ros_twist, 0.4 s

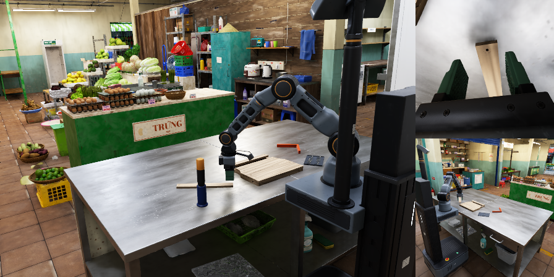R 466 264 814, 0 -1 -100, -82 57 -1, 56. Base. Camera -700 1111 1415, 81 -51 -28, -54 -84 -4

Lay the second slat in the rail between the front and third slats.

twist: {linear: {x: 0.000, y: 0.004, z: -0.004}, angular: {x: 0.00, y: 0.00, z: 0.00}}
gripper: {position: 0.056}
cmd_vel: {linear: {x: 0.000, y: 0.000}, angular: {z: 0.000}}
